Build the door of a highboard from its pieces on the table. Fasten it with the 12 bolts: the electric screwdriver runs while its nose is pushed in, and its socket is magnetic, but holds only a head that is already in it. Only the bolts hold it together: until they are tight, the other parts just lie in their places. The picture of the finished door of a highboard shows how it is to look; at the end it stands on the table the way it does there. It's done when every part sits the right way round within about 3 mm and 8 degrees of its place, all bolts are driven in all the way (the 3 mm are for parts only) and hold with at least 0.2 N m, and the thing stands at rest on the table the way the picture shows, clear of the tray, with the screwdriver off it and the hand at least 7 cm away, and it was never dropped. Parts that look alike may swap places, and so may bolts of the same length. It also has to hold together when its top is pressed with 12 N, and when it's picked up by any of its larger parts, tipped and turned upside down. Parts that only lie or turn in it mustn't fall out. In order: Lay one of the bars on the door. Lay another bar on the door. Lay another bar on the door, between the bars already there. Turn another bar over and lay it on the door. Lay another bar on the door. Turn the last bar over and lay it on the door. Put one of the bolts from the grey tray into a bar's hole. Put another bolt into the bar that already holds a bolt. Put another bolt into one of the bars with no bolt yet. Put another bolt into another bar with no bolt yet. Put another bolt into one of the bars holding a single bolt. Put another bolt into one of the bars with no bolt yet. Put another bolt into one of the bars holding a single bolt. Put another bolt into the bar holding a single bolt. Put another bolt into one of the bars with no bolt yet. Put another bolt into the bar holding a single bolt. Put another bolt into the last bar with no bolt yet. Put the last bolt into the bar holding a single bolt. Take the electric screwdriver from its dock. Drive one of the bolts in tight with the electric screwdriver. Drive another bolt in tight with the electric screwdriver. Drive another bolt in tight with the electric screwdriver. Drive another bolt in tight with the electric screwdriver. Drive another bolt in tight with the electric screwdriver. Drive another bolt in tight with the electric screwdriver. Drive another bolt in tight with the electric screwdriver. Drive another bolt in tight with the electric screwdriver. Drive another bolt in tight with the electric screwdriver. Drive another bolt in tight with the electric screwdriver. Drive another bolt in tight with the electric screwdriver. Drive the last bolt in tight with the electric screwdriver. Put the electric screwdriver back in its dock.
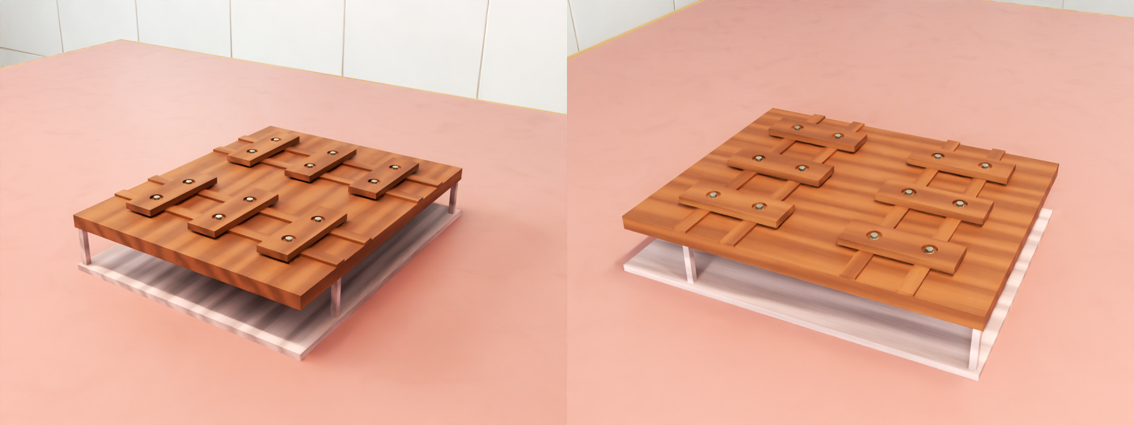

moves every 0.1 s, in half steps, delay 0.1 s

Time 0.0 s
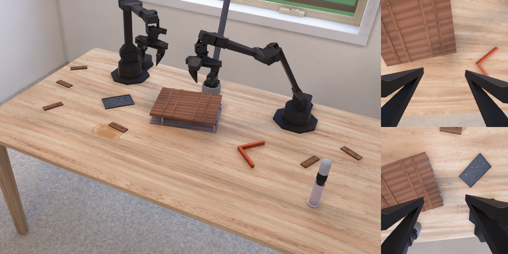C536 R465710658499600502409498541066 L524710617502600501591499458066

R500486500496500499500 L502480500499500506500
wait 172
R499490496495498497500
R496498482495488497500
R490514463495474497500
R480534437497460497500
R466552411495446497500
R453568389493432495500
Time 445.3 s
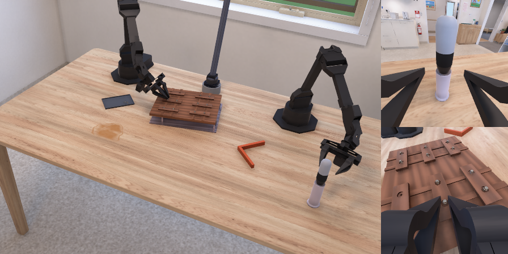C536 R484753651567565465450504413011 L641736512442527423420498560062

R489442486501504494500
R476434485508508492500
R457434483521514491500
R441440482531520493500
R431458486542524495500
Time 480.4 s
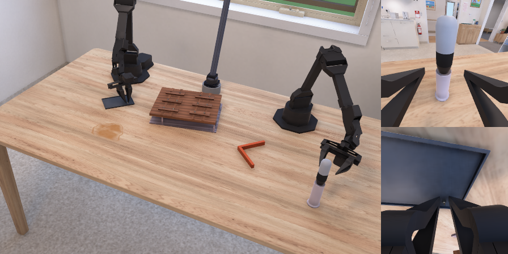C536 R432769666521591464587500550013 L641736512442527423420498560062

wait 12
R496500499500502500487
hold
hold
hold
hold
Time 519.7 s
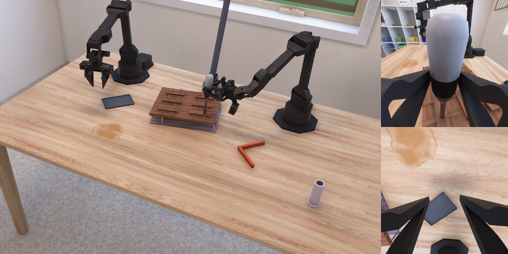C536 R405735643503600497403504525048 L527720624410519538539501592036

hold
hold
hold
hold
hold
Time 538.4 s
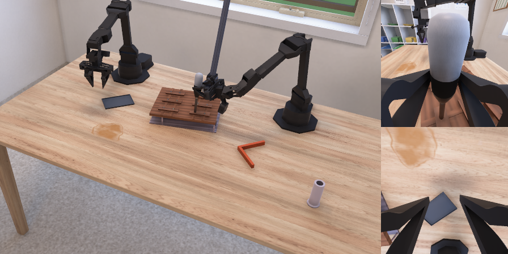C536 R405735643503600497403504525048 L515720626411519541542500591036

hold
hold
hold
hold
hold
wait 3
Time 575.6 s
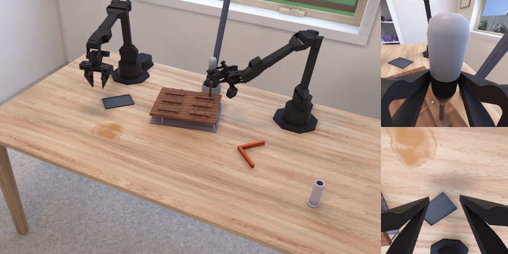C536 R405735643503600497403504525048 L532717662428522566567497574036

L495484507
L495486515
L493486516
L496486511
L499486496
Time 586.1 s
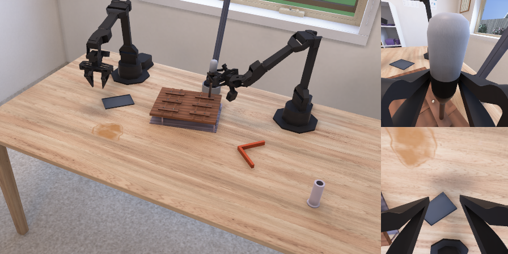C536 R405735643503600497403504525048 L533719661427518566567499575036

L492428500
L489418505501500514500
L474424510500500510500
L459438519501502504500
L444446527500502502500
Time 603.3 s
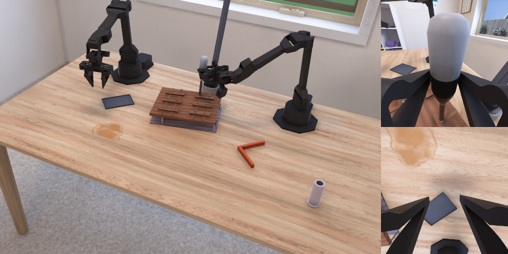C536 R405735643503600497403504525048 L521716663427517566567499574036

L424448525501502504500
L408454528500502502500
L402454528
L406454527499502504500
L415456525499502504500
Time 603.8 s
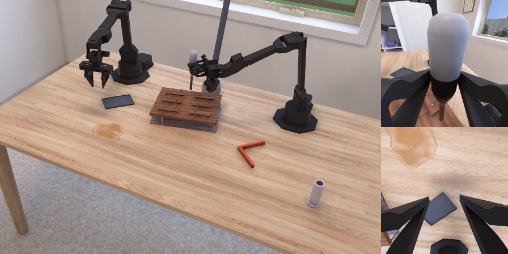C536 R405735643503600497403504525048 L509711666427518566567498574036

L431460521
L449464519
L470476515501500506500
L488488513501500504500
L498490509
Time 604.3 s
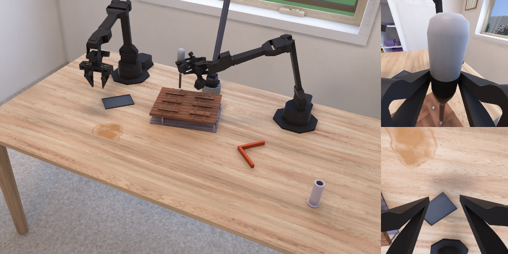C536 R405735643503600497403504525048 L495711670428520566567498574036

L500484508
hold
hold
hold
hold
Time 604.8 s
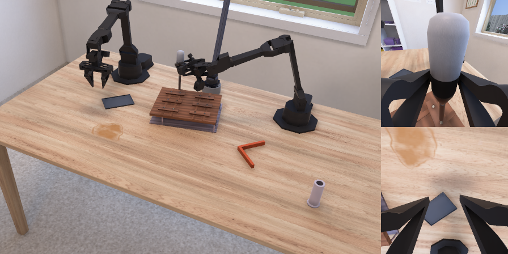C536 R405735643503600497403504525048 L494713670428521566567497574036

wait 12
L500476502
L501482494503500505500
L502488491
L504490489
L504488489
L504486491
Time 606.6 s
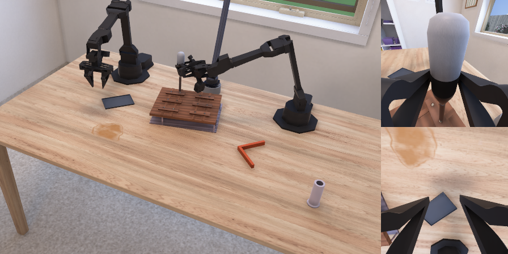C536 R405735643503600497403504525048 L495715670429521567568497574036

L503482497
L503478505
L502476498
L503474487
L503476485
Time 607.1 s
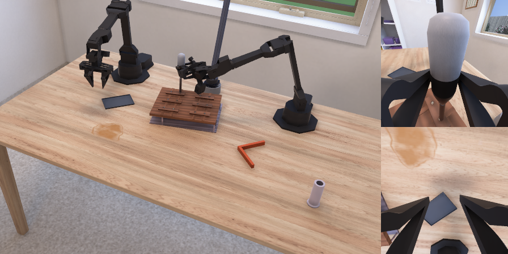C536 R405735643503600497403504525048 L495717669428521566567497574036

hold
L501476496
L501476512
L500478516
hold
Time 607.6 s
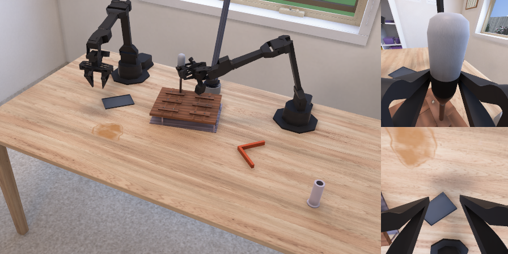C536 R405735643503600497403504525048 L495717668428520566567496574036

L501480506
L503480493
L504480491
hold
L500482498
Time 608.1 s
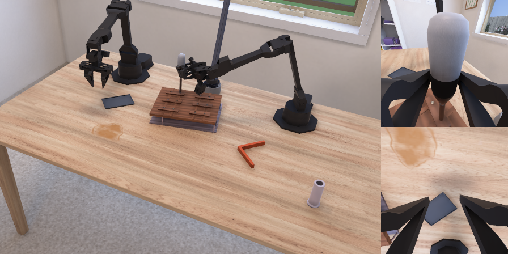C536 R405735643503600497403504525048 L496717669428520567567497574036

L498482511
L499484515
L499484515
L502486508
L503488503
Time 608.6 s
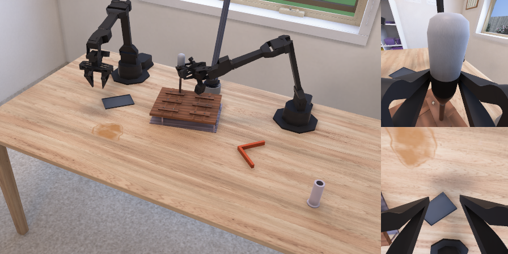C536 R405735643503600497403504525048 L495717669427520566567497574036

L502488502
hold
L502488500
hold
hold
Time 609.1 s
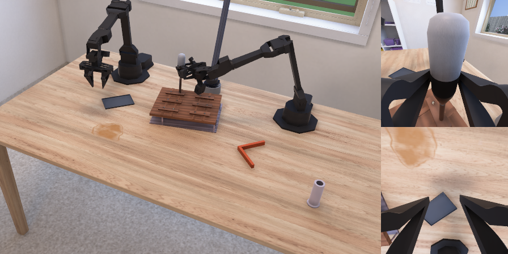C536 R405735643503600497403504525048 L495717669428520566567498574036

L502488498
L502488491
L501488485
hold
L498488490500500502500
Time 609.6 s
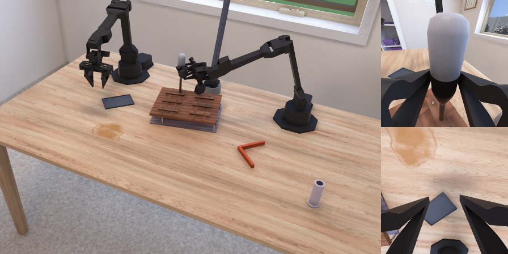C536 R405735643503600497403504525048 L496717668428520567568498574036

L495488503
L493488514
L493488516
L496488511
L500488500
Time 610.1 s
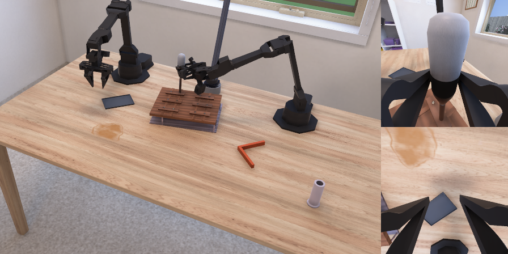C536 R405735643503600497403504525048 L495717669428520566567497574036

L500486492
L502486491
L501484496
L500484500
L500486502
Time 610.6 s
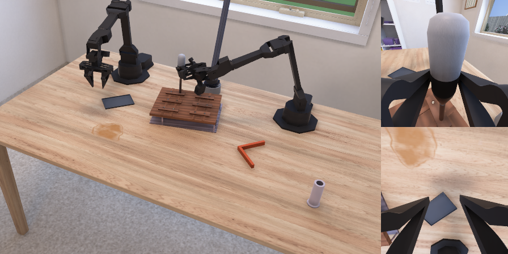C536 R405735643503600497403504525048 L495717668428520567568497574036

hold
hold
hold
hold
hold
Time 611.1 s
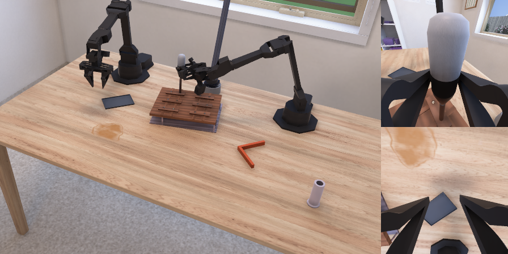C536 R405735643503600497403504525048 L495717668428520567568497574036

L502488502
L504496501
L508502500
L510510500
L510516500
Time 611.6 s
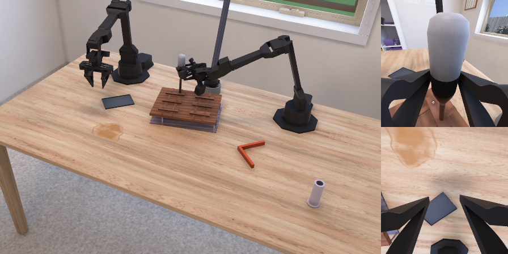C536 R405735643503600497403504525048 L496718668428519566567498574036

L510522500
L511524502
L509524502
hold
hold
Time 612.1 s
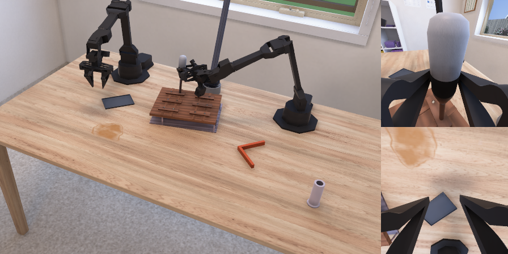C536 R405735643503600497403504525048 L496718668427517566567499574036

hold
hold
L507524503
hold
hold
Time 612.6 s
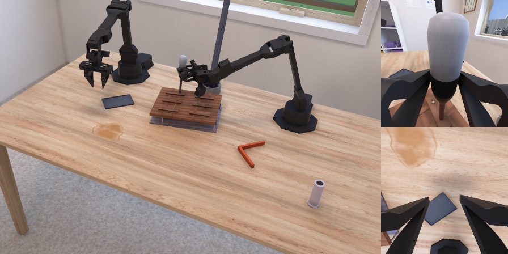C536 R405735643503600497403504525048 L496719668427516566567499574036

hold
L507524503
hold
hold
L507526503
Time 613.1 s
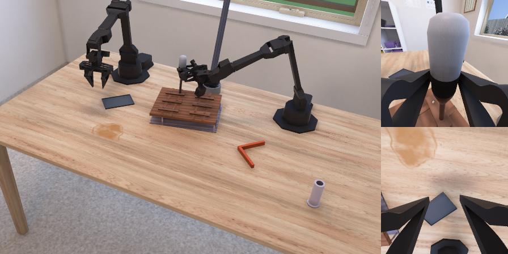C536 R405735643503600497403504525048 L497719668427516566567499574036

hold
L507528503
hold
hold
hold
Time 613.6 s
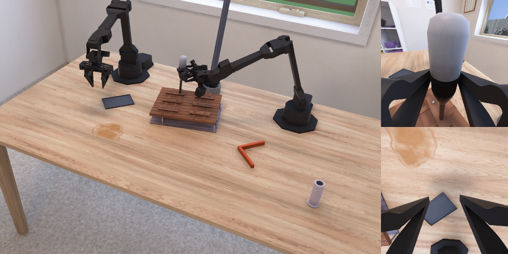C536 R405735643503600497403504525048 L497719668427516566567499574036

hold
L505528503
hold
hold
L505528503
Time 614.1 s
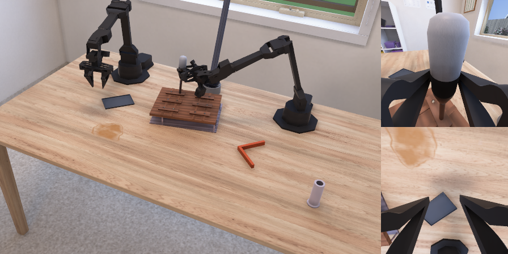C536 R405735643503600497403504525048 L497719668427516566567499574036

hold
hold
hold
hold
hold
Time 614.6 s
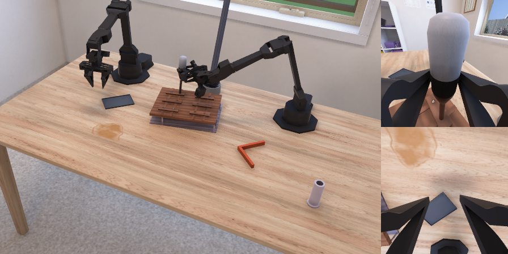C536 R405735643503600497403504525048 L497719668427516566567499574036

hold
hold
L507526505
hold
hold
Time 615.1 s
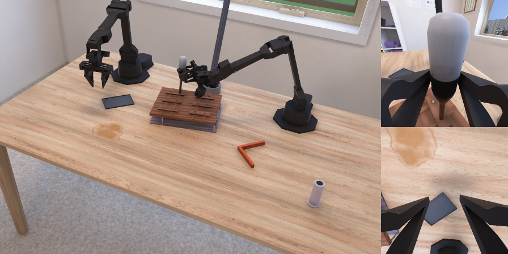C536 R405735643503600497403504525048 L497719668427516566567499574036

hold
hold
hold
hold
hold
hold
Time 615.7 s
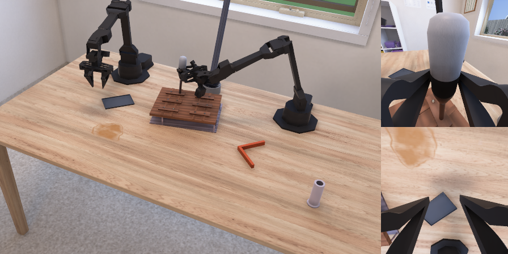C536 R405735643503600497403504525048 L496719668427516566567499574036

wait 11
L507516505497502497500
L507470503499500506500
L506422501500500516500
L506408499500500518500
L502406498
L501398504
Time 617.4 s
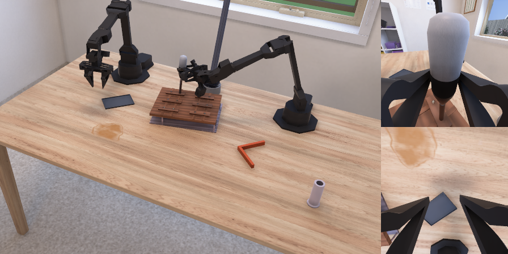C536 R405735643503600497403504525048 L497718668427516566567499574036

L496392509503500516500
L477410515502500510500
L458430524501502504500
L443440529500504502500
L435454531500504500500
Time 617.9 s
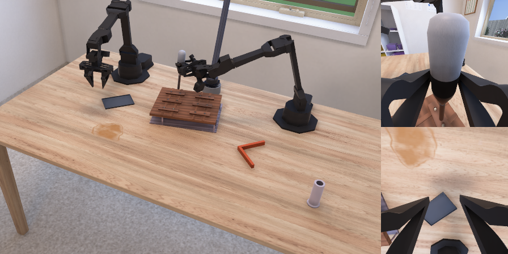C536 R405735643503600497403504525048 L495712668426515566567499575036

L442458525498502502500
L456460522499502504500
L475472518499502504500
L490486512500500502500
L498486509
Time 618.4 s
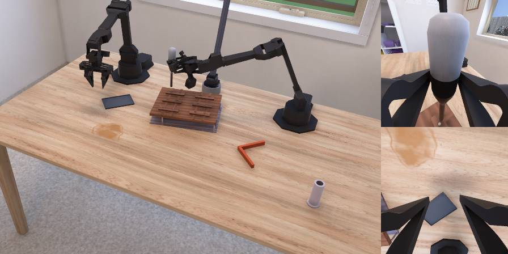C536 R405735643503600497403504525048 L485711672428519567568497574036

L499478506
hold
hold
hold
hold
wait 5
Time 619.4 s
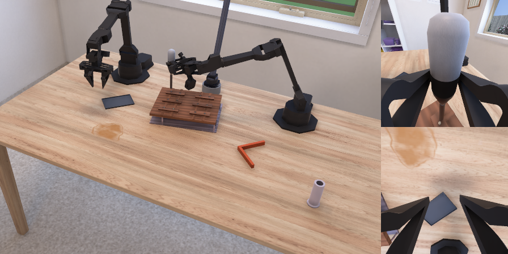C536 R405735643503600497403504525048 L484713672428521566567496574036

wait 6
L500472502
L503478493
L504482489
L503484485
L500484484
L501482485
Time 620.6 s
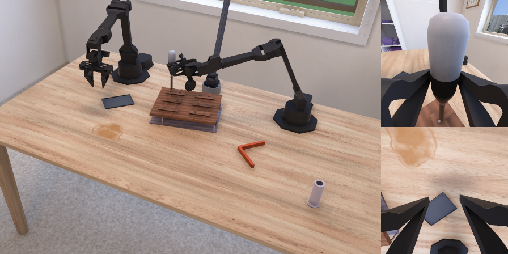C536 R405735643503600497403504525048 L484715672429521567568497573036

L501480494
L499476504
L499472504
L500472492
L501474485
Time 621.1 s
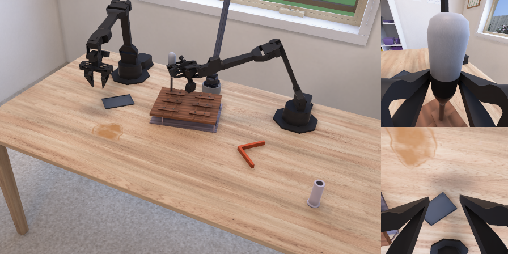C536 R405735643503600497403504525048 L484716671428521567568497574036

L502474483
L499474488
L499474504
L499474515
L500474516
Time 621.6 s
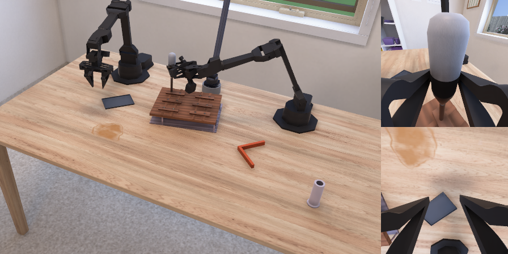C536 R405735643503600497403504525048 L484716670428520567567496574036

L503474512
L503474497
L503474487
L503474485
L500476492
